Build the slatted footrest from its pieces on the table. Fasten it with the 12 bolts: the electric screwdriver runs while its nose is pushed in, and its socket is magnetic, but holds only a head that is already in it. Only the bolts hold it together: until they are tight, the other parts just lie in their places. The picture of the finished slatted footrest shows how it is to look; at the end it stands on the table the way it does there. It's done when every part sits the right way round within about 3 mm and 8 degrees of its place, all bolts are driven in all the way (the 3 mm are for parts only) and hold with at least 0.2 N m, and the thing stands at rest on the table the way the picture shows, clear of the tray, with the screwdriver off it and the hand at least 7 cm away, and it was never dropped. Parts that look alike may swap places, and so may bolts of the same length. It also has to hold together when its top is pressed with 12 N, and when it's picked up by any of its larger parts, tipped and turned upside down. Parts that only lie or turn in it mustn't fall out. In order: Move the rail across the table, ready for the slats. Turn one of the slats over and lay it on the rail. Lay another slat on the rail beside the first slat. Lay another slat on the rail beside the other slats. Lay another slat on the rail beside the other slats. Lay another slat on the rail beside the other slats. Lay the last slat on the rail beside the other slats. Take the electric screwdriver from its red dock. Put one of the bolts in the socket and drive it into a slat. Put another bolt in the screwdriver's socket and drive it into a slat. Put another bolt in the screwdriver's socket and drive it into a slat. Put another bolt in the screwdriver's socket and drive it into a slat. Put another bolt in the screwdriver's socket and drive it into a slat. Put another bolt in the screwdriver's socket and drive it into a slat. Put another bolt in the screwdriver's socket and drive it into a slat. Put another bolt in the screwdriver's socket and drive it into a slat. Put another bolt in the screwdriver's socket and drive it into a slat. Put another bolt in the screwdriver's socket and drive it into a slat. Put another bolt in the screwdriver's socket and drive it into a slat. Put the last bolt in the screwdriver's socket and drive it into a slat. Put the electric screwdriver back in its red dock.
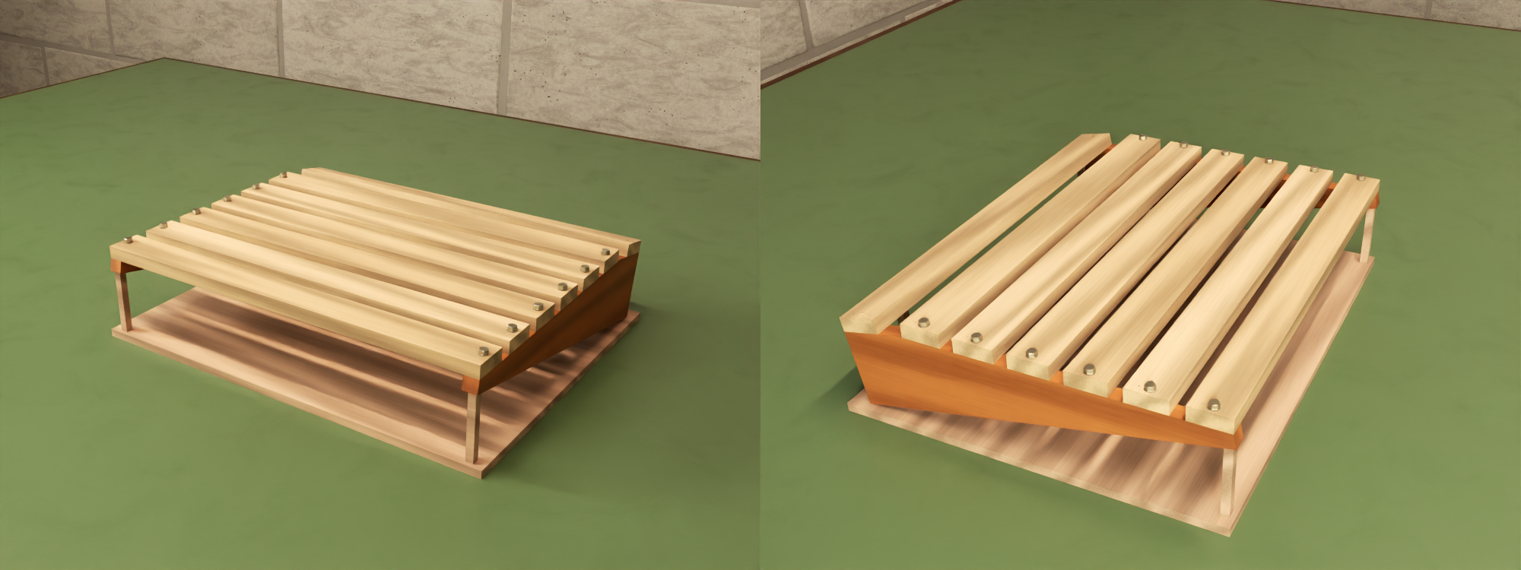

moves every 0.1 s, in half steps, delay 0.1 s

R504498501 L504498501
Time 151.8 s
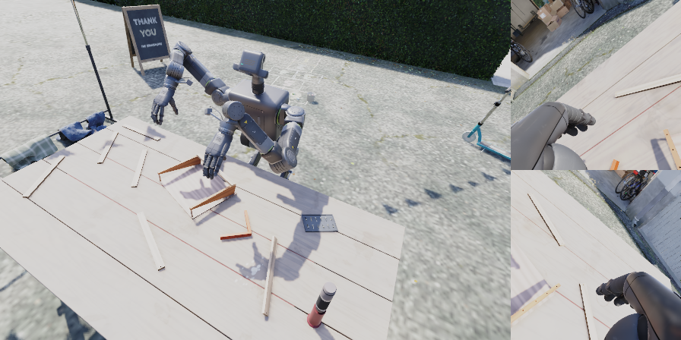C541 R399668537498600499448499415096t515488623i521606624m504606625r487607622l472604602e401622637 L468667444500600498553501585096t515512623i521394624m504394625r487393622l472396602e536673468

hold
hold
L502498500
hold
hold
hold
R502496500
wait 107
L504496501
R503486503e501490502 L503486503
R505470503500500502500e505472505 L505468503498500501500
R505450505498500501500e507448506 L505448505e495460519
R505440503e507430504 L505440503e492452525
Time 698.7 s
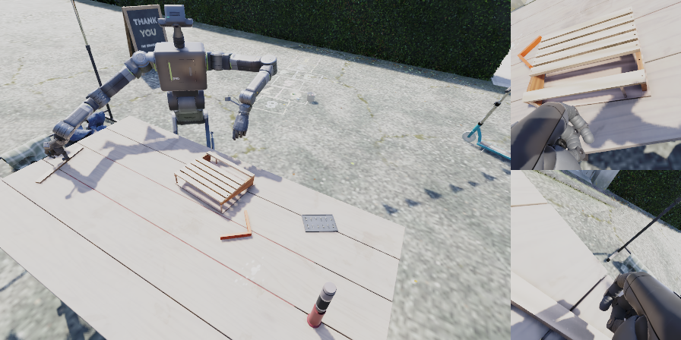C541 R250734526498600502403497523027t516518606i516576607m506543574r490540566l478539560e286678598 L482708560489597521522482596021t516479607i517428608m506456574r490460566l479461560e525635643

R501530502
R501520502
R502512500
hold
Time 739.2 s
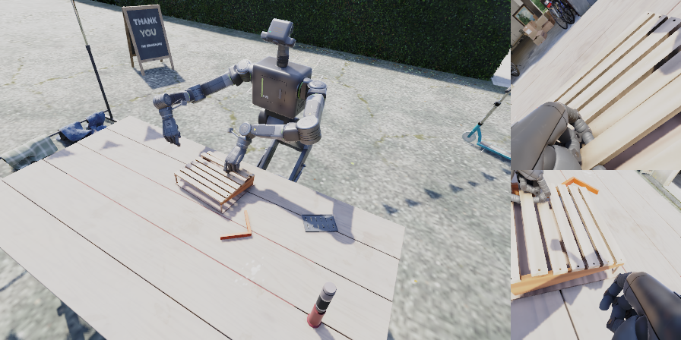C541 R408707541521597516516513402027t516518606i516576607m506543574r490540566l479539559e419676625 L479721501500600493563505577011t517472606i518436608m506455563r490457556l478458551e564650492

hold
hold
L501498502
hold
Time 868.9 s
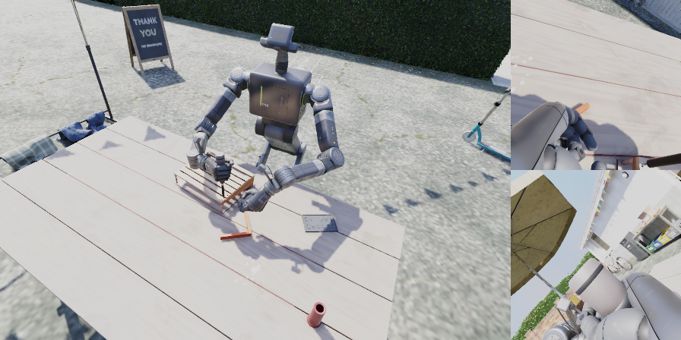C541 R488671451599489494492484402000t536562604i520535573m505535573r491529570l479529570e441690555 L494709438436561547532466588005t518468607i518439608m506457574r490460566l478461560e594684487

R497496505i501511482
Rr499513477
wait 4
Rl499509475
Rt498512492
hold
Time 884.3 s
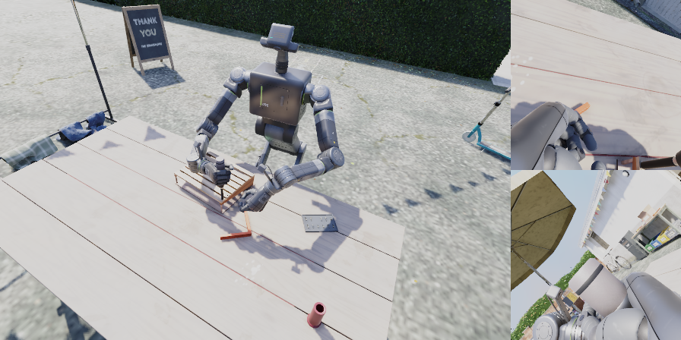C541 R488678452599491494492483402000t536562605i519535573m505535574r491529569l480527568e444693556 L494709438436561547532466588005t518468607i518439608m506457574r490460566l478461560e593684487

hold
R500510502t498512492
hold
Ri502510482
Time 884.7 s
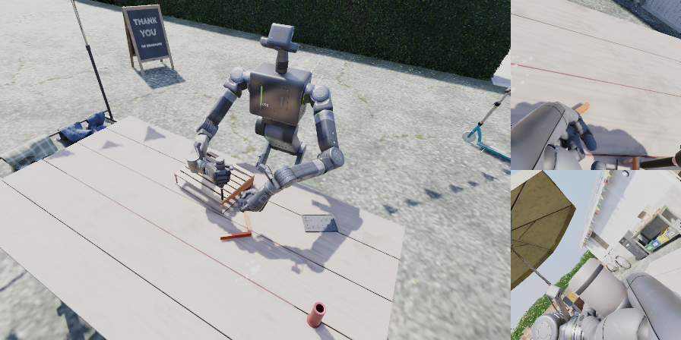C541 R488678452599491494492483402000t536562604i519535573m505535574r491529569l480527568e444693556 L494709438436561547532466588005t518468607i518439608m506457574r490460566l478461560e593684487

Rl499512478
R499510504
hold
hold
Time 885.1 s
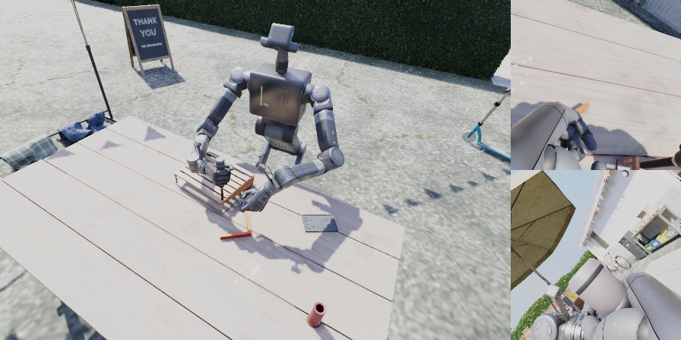C541 R488679452599491494492483402000t536562604i520535573m505535574r491529569l480528568e444693556 L494709438436561547532466588005t518468607i518439608m506457574r490460566l478461560e593684487

R500510502t499511493
Rm501505477
Rl498511479
hold
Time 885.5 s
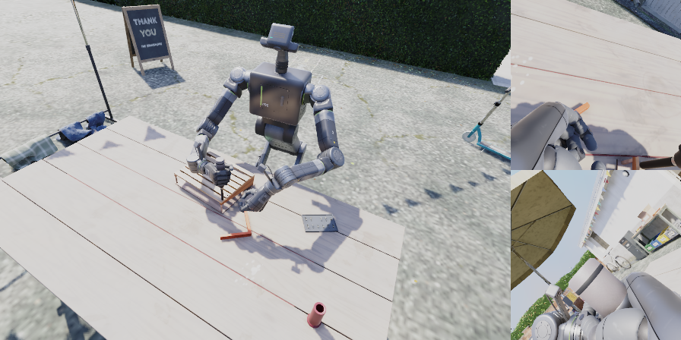C541 R488679452599492494492483402000t536562604i520535573m506535574r491529569l480528568e444693556 L494709438436561547532466588005t518468607i518439608m506457574r490460566l478461560e593684487

R500510502
hold
Rm500506477
hold
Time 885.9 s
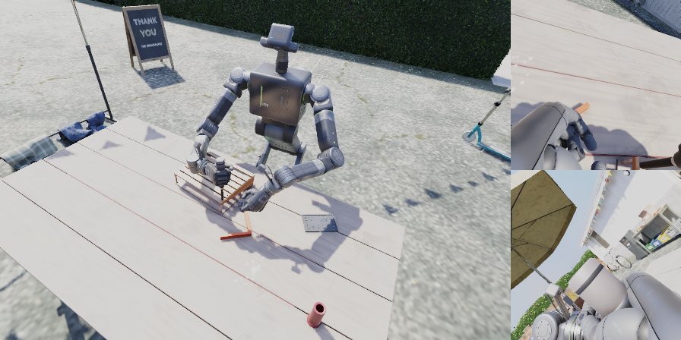C541 R488679452599492494493483402000t537562604i520535573m506535574r491529569l480527568e444693555 L494709438436561547532466588005t518468607i518439608m506457574r490460566l478461560e593684487

hold
Rt497511493i501510482
R499512504l499512479
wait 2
R498510501t498511494
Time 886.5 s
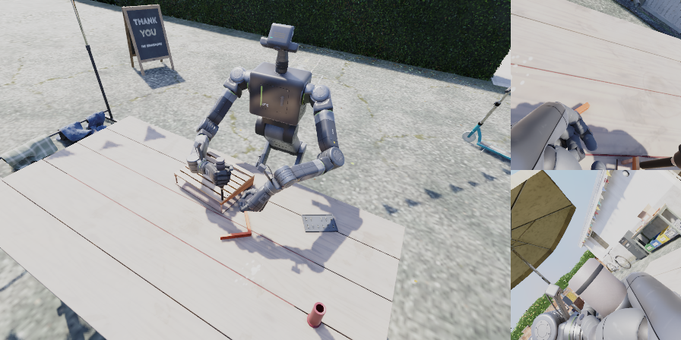C541 R488679452599492494493483402000t536562603i520535573m506535574r491529569l480528569e444693556 L494709438436561547532466588005t518468607i518439608m506457574r490460566l478461560e593684487

hold
Rm499505477l498511479
hold
hold
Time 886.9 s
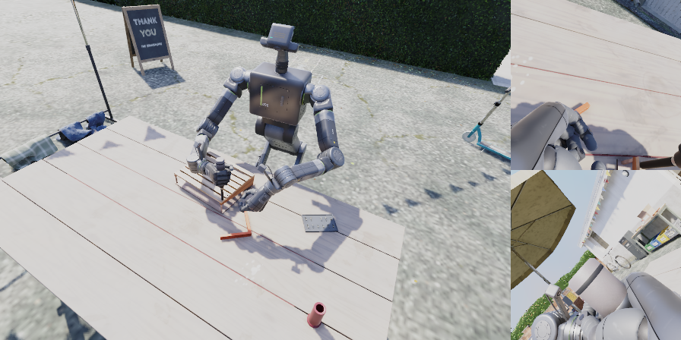C541 R488679452599492494492483402000t536562604i520535573m505535574r491529569l480528568e444693556 L494709438436561547532466588005t518468607i518439608m506457574r490460566l478461560e593684487

hold
hold
hold
hold
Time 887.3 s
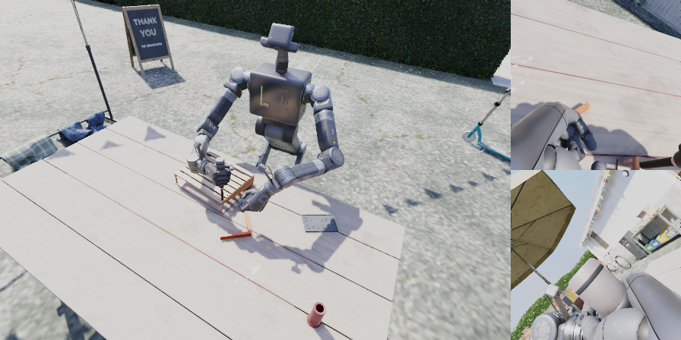C541 R488679452599491494492483402000t536562604i520535573m505535574r491529569l480527568e444693556 L494709438436561547532466588005t518468607i518439608m506457574r490460566l478461560e593684487

hold
Rm500505477
hold
Rr499513479
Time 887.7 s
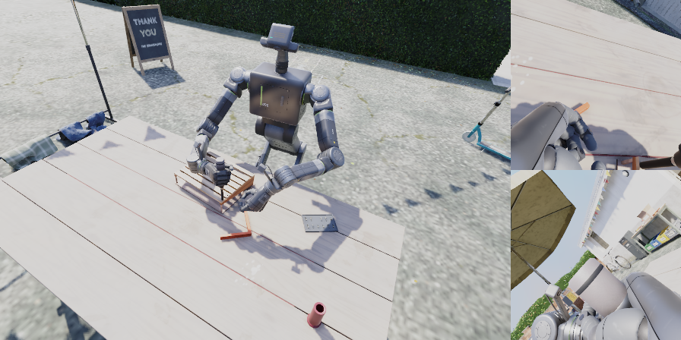C541 R488679452599491494492483402000t536562604i520535573m505535574r491529569l480527568e444693556 L494709438436561547532466588005t518468607i518439608m506457574r490460566l478461560e593684487

hold
hold
hold
hold
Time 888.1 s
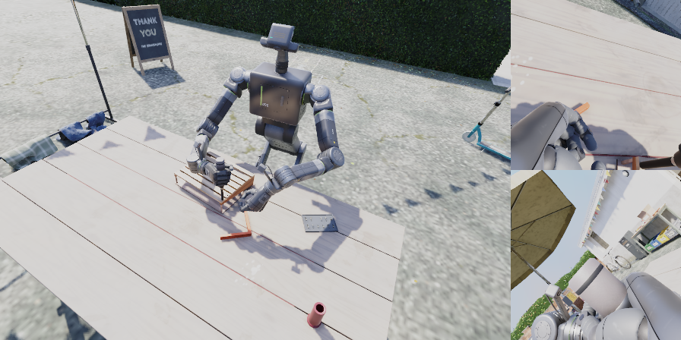C541 R488679452599491494492483402000t536562604i520535573m505535574r492529569l480527568e444693556 L494709438436561547532466588005t518468607i518439608m506457574r490460566l478461560e593684487

hold
hold
Rr498513479
hold
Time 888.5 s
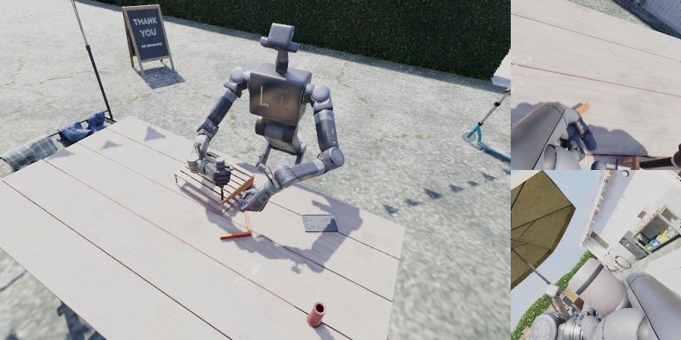C541 R488679452599491494492483402000t536562604i520535573m505535574r491529569l480527568e444693556 L494709438436561547532466588005t518468607i518439608m506457574r490460566l478461560e593684487

hold
hold
Rm501505477
hold
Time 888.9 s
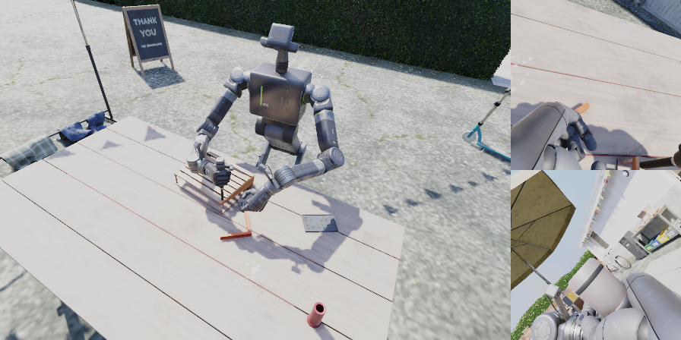C541 R488679452599491494492483402000t536562604i520535573m505535574r491529569l480527568e444693556 L494709438436561547532466588005t518468607i518439608m506457574r490460566l478461560e593684487

hold
Lt500501499i500499500
R500506502t498512492 L509494498
R498502501 L518488492t500501500
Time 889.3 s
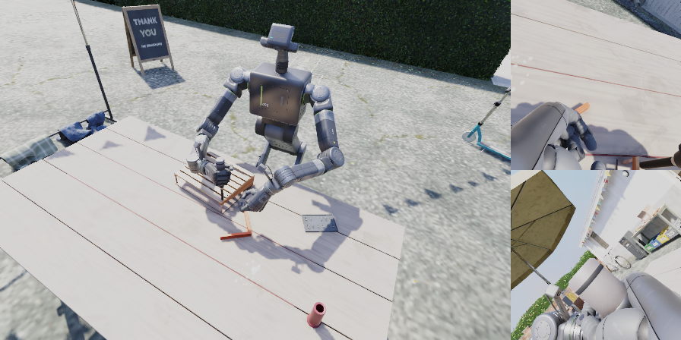C541 R488679452599491494492483402000t536562604i520535573m506535574r491529569l480527568e444693556 L494709438436561547532466588006t518468606i518438608m506456574r490460566l478461560e594684487

R491496494506500491500m500505477 L537478483
R482494483514500485500 L553470476498502500500
R472496470522500479500 L571470472494510500500
R466498463529500474500 L579476474488520499500
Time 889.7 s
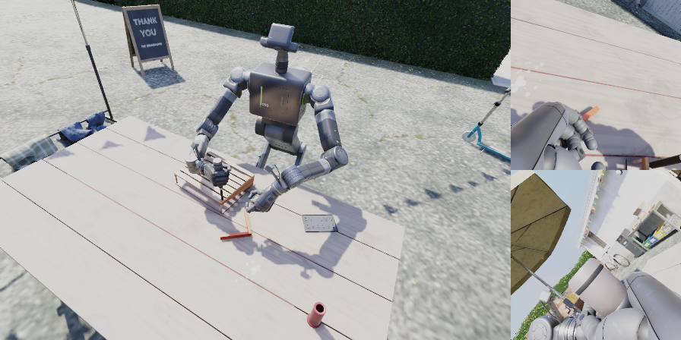C541 R486677449599486493492490401000t536562603i520535573m506535574r491529569l480527568e444692554 L502705434437562547533467588006t518468606i518438608m506456574r490460566l478461560e597682487

R461502457532500473500t498511493l499512480 L582492484482532500500
R461504457532500473500 L584504494475542500500
R463508460532502473500 L583518504469552500500
R466510463529502474500t498511494 L582522508463558501500
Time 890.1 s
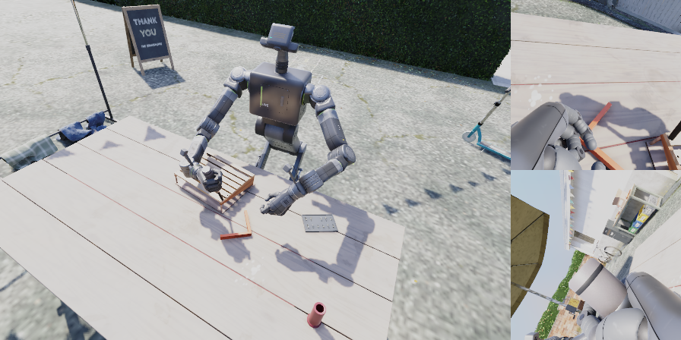C541 R477677439594469488492515402000t536562603i520535573m506535574r491529569l480528569e447685546 L521705431451570552557481580006t518468606i518438608m506456574r490460566l478461560e607679488

R477506476519500482500 L580528512463560501500
L581530512463562501500
R501490502 L584530511463562501500
R503482505500502498500m500505477 L586528509461562500500
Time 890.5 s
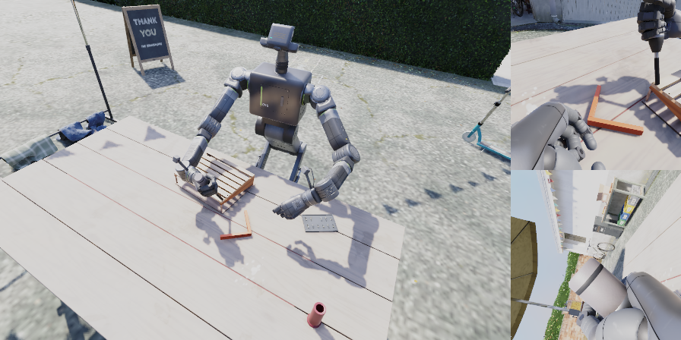C541 R474678435592463485494524403000t536562604i519535573m506535574r491529569l480528569e449681542 L535710433469581549583497556006t518468606i518438608m506456574r490460566l478461560e611679489

R501476504500502498500 L584528511461562500500
R501474504l498511480 L581528514463562501500
R499468504 L581530514463562501500
R500458506 L582528517463560501500
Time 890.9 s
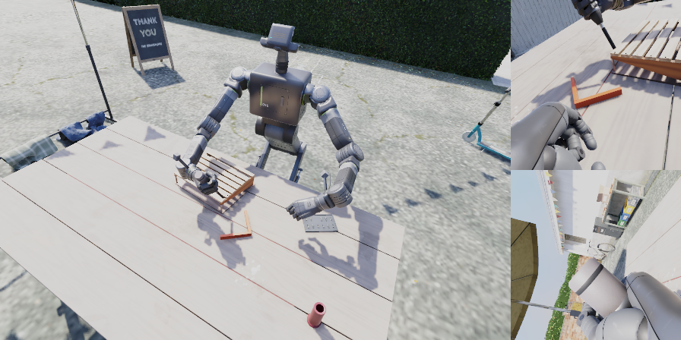C541 R474675436591463484493525403000t536562604i519535573m505535574r491529569l479528568e448682544 L552716435486593535598508516006t518468606i518438608m506456574r490460566l478461560e615678490

R509452513496500499500e481500512 L585528515463560501500
R523454524492500498500 L582528517463560501500
R537460540486498497500t497512493 L575528515465556499500e534490513
R548466553481498495500 L565524514469548499500
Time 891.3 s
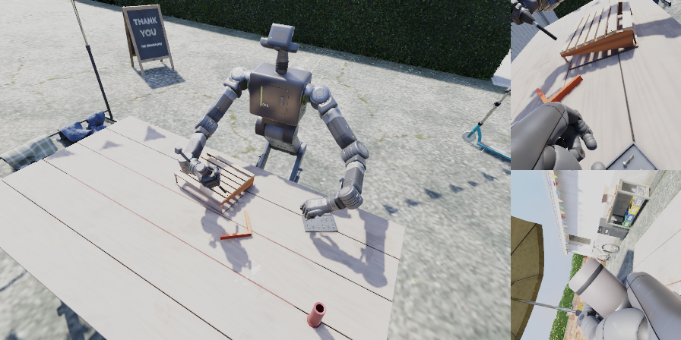C541 R477666438591461486494521403000t536562604i519535573m505535574r491529569l479528568e444683547 L569723437496599513596508474006t518468606i518438608m506456574r490460566l478461560e621678493

R561474563477498492500r499513480 L547518510478536499500
R567478568475498492500t498512492e521556538 L533510508485524500500
R573480570475498492500 L516504504494512500500
R571480569475498492500 L505500503
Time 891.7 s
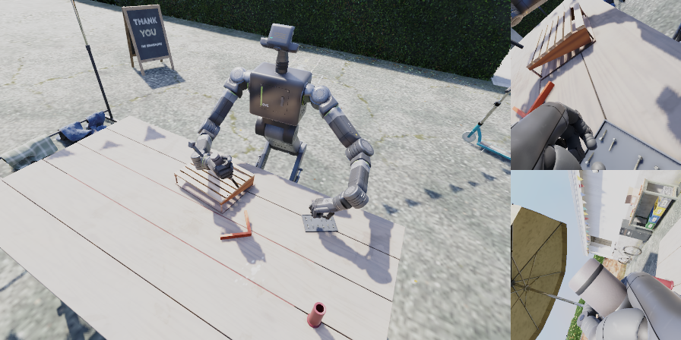C541 R491661452588454494496504400000t535562604i519535573m505535574r491529569l479528568e447696557 L579727439497600500587502451006t518468606i518438608m506456574r490460566l478461560e627676495

R566484566475498492500l499511479
R556486557479498495500e538538522
R541488543484498496500
R528490530488498497500
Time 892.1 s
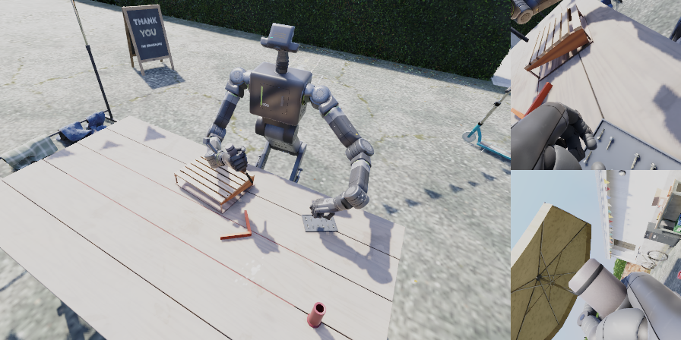C541 R503658464586449502497490401000t535562604i519535572m505535574r491529569l480528568e455705562 L579727439497600500587502451006t518468606i518438608m506456574r490460566l478461560e627676495

R513494516
hold
hold
hold
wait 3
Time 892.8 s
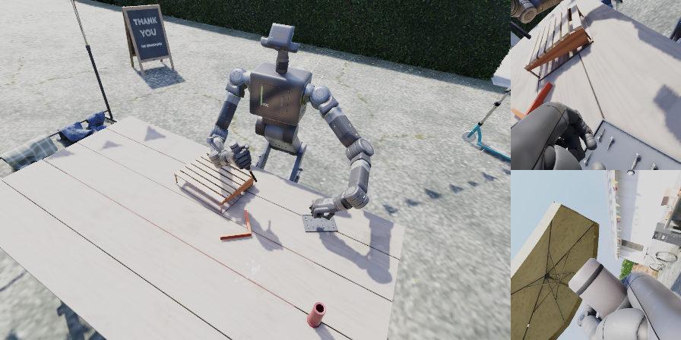C541 R505658465586448504497488401000t536562604i519535572m505535574r491529569l480528568e457706563 L579727439498600500587502451006t518468606i518438608m506456574r490460566l478461560e627676495

hold
R499496504t499511493
hold
hold
hold
hold
hold
hold
hold
Rr498513480
Rt498511493
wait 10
Rt497511494
hold
Rr499513480 L503504505
Ri502511483 L508512508500502502500
L515522514501500504500
L518530517503500505500
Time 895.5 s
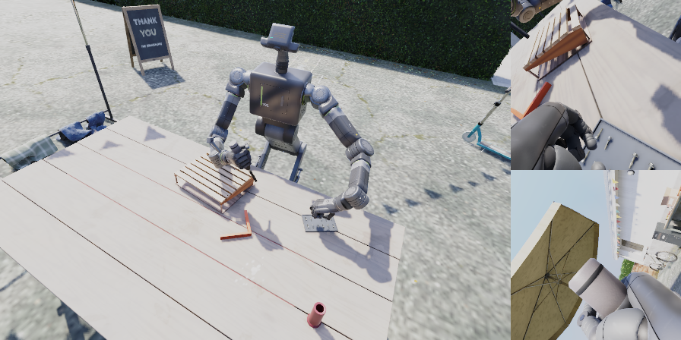C541 R505658465586448504497488401000t535562604i519535573m505535574r491529569l480528568e456706563 L579728439497600500587503451006t518468606i518438608m506456574r490460566l478461560e627677496

L518536519503500505500
Rt498512493 L513534516501500504500
L507528512
L504520507500500502500
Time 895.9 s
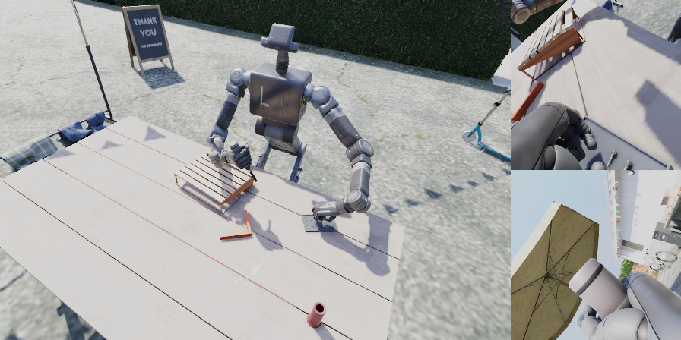C541 R505658465586448504497488401000t535562604i519535573m505535574r491529569l480528568e456706563 L583736442493600502587507451006t518468606i518438608m506456574r490460566l478461560e629680499

L501512504
hold
Rt498512492l499511480 L499500504
hold
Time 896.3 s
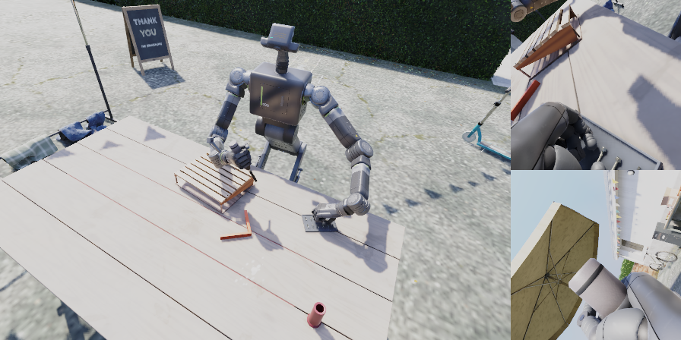C541 R505658465586448504497488401000t536562605i519535573m505535574r491529569l480528568e456706563 L583738443493600502587507451006t518468606i518438608m506456574r490460566l478461560e629680499

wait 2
Rt499512492
L500498502
Rl498511480 L500500502
L500502502
L500504502
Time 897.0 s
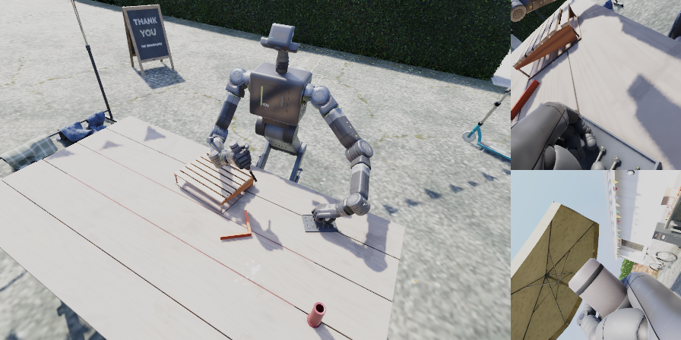C541 R505658465586448504497488401000t536562603i520535573m505535574r491529569l480528568e456706563 L583739443493600502587507451006t518468606i518438608m506456574r490460566l478461560e629680499

L499504504
Rt498511493 L499506504
L499506504
Lt500501501
Rl499512480 Lt500497501i500503500
Lt500498500i500502499m500500499
Lt501496499i501504498m500500497r500500497l501499498
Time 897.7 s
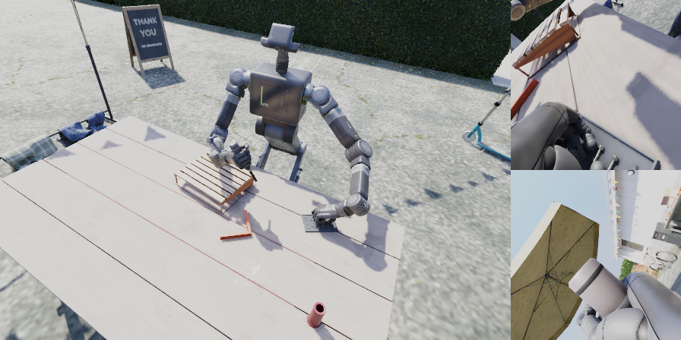C541 R505658465586448504497488401000t536562603i520535573m505535574r491529569l480528568e457706563 L583740443493600501587507451005t517468605i518438607m506456574r490460566l478461560e628681499

Rr498513480 L497504503t501495499i501505498
Rt497511494 Lt501496499m500500497r500500497l501499497
Lt500497500m500500497r500500497l501500497
Lt500498500i500502500m500500497
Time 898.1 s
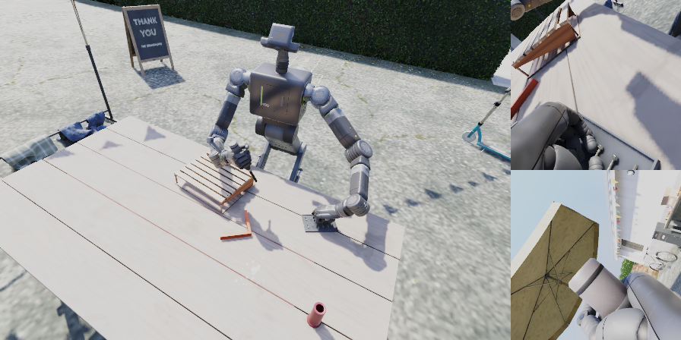C541 R505658465586448504497488401000t536562604i520535573m505535574r491529569l480528568e457706563 L583740443493600502587507451000t518462604i519444605m506457571r490460563l479460557e628681499

L499502504t500498500i500502500m500500497r500500497l500500498
Lt500498500i500502500m500500497r500500497l500500498
Rl498511480 L501504502t500498500i500502500m500500497l500500498
L501504502m500500497r500499497l500499498
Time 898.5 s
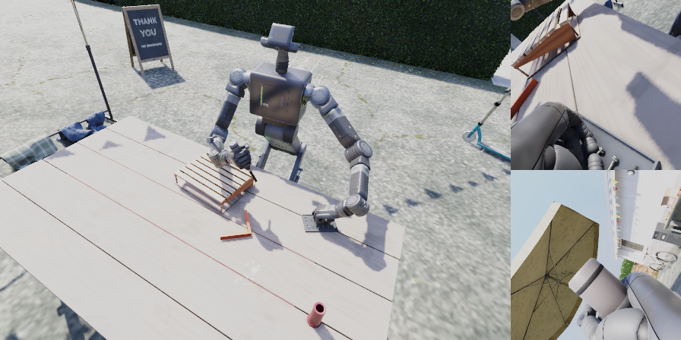C541 R505658465586448504497488401000t536562604i520535573m505535574r491529569l480528568e457706563 L583740443493600502587507451000t518460603i519445605m506456567r490460559l479460554e628681499

Lt500498500i500503500m500500497l500499498
Lm500499498
Lr500499499l500499499
Rt498512492 Lt500497500m500499499l500499499
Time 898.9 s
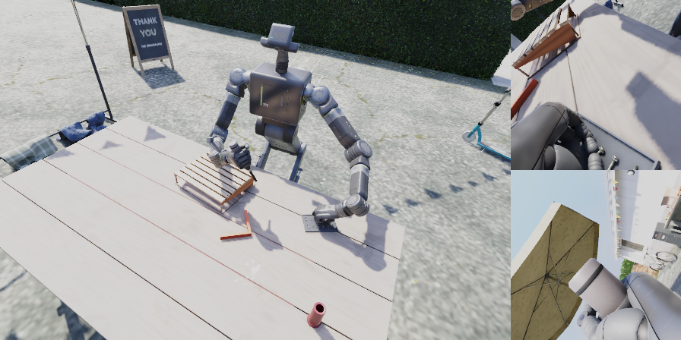C541 R505658465586448504497488401000t536562604i520535573m505535574r491529569l479528568e457706563 L583740443492600502587507451000t518460604i519446605m506455563r490459557l478459552e628681499

Lr500499499
Lt500497499r499499499
Li500504499
Ri502510482 Lr500499499
hold
Lr500499500
Rl499512479 Le470544511
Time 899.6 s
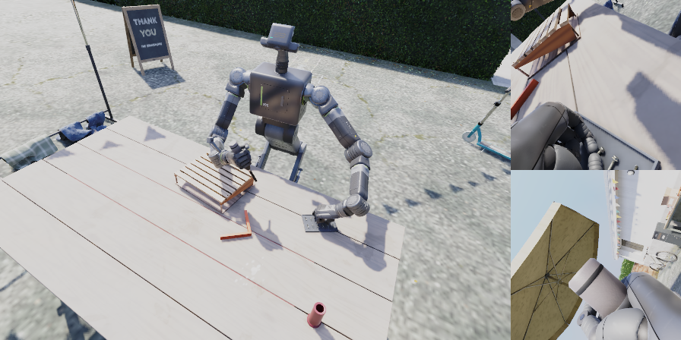C541 R505658465586448504497488401000t536562603i520535572m505535574r491529569l479528568e457706563 L583740443492600502587507451000t518459604i519445606m506455563r490457556l478458551e628681499

Rr499513480
hold
hold
L499504504
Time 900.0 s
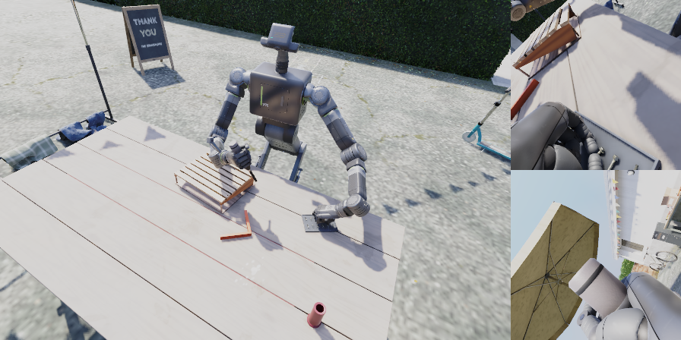C541 R505658465586448504497488401000t536562603i520535572m505535574r491529569l480528568e457706563 L583740443492600502587508451000t518460604i519446606m506455563r490457556l478458551e624686500

L499502504
L499498504
Rt499511493 L500490502
L499480504t501496499i501503499
L497464503502498500500i501504499
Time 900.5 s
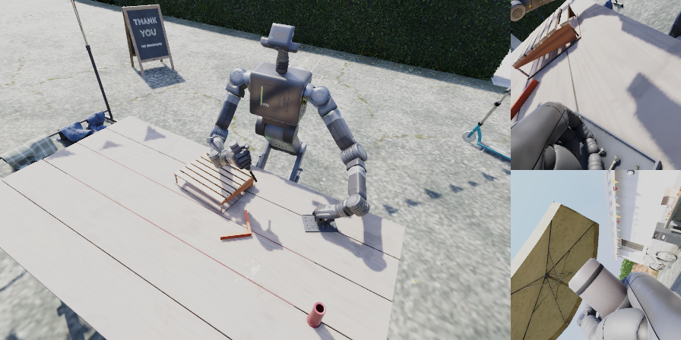C541 R505658465586448504497488401000t536562603i520535572m505535574r491529569l480528568e457706563 L583739443493600502587507451000t518459604i519446606m506455563r490457556l478458551e625686500

L492454506508494502500i501504498
L486448507516486502500t500496498
Rl498511480 L480454507524478502500t500495498i500505497
Rt498511493 L469466507534470504500
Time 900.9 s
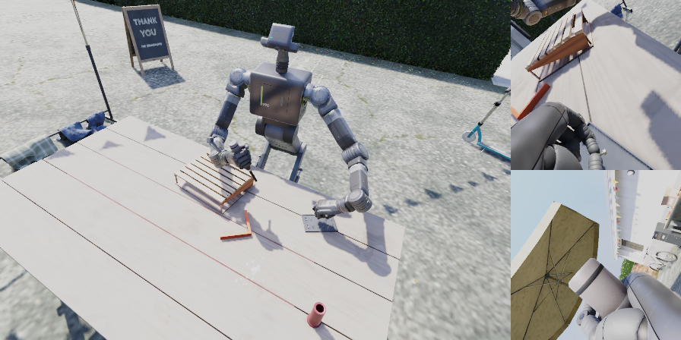C541 R505658465586448504497488401000t536562603i520535572m505535574r491529569l480528568e457706563 L581730444491599511591513460000t518459605i519446607m506455563r490457556l478458551e625684499

L463478509544464507500
L461486509548460508500i501505497
L460490511549458508500
Rt497511494 L460492511549458508500
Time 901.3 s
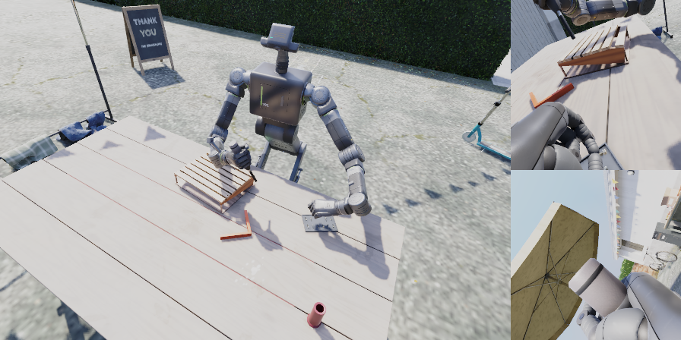C541 R505658465586448504497488401000t536562603i520535572m505535574r491529569l480528568e457706563 L574727445482592534596524486000t518459605i519446607m506455563r490457556l478458551e621685497

R501496504 L460492513549458508500
R501496502 L460492513548458508500
R506498500 L459492515548458508500
R516498496i501511483 L461492515549458508500
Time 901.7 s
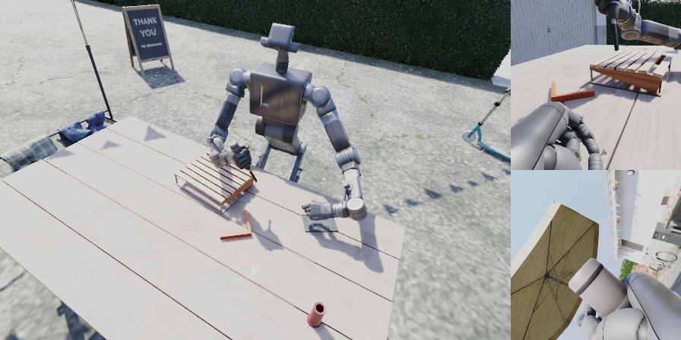C541 R505658465586448504497488401000t536562604i520535572m505535574r491529569l480528568e457706562 L564724447461573557592527528000t518459605i519446607m506455563r490457556l478458551e618691500

R527498492 L461494517549458508500
R540498489e519496480 L461494517549456508500
R549500485 L461494517550456506500
R556500483500500502500l499512479 L461494515549458508500e520530550
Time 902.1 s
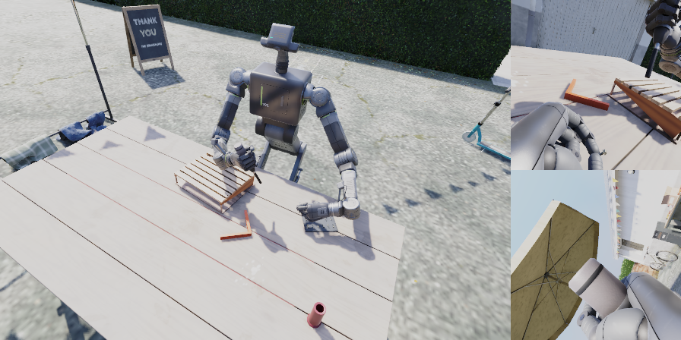C541 R512659463586448504497488401000t536562604i519535573m505535574r491529569l480528568e461706559 L556723450440549563578516561000t518459605i519446607m506455563r490457556l478458551e621698509

R560500482 L459494516549458508500
R560500482e533490473 L460494519548458508500
R560500482e523484473 L462492519546460507500
R559502480t498512492e518480469 L465486518540466506500
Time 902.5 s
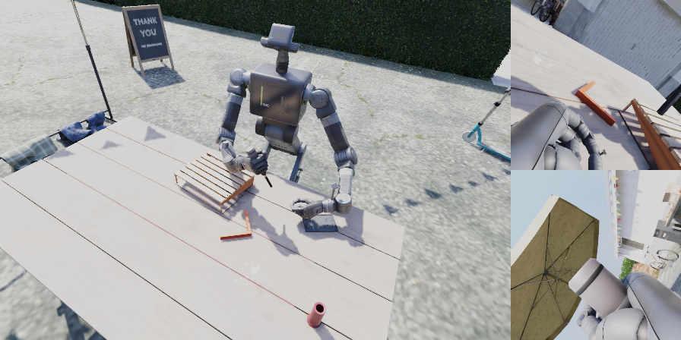C541 R524660458586449504497487401000t536562604i519535573m505535574r491529569l480528568e468704555 L548722452421525556556495582000t518459605i519446607m506455563r490457556l478458551e625703520

R559502480r498513480e518480469 L467482515532474506500
R550502482e517480471 L473476510522482503500
R540500487e514482477 L480476505512488503500
R527500492 L487478503
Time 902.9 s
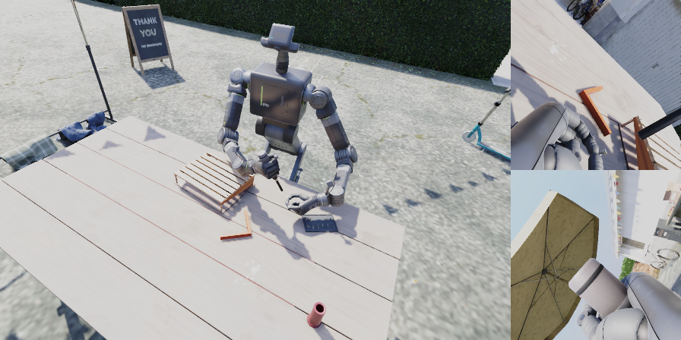C541 R535661454586449504497487401000t535562603i519535573m505535574r491529569l480528568e472701549 L542718454413514547545482588000t518459605i519446607m506455563r490457556l478458551e627705525

R517500498t499511493e504492491 L493486504
R508498502i502511482l498511480
hold
hold
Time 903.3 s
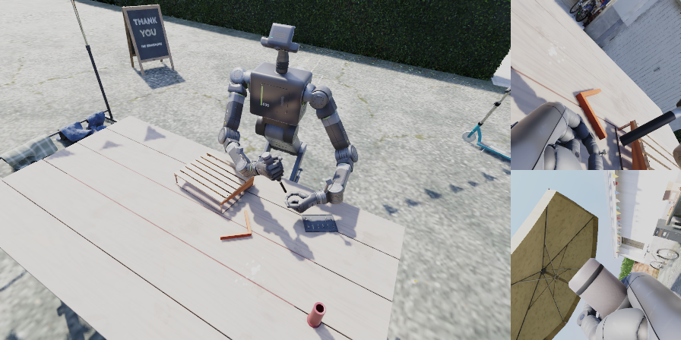C541 R537661453586449504497487401000t536562603i519535572m505535574r491529569l479528568e473700548 L542716454413514547544482588000t518459605i519446607m506455563r490457556l478458551e627705525

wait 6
Rt498511493m501506477l499512479
hold
hold
hold
Lt501496498
Ri502511483
hold
hold
